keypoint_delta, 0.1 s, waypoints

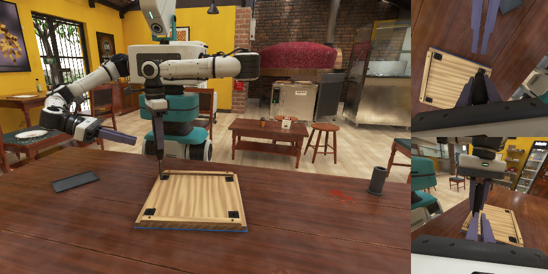R -253 258 741, 93 33 14, 15 0 -99, 7. L -166 279 768, 2 100 1, -43 0 90, 30. Base. Camera 440, 0 31 95, 100 -1 0

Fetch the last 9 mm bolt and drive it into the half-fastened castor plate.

R500501500500499504501499495 L501501499513500473487500527
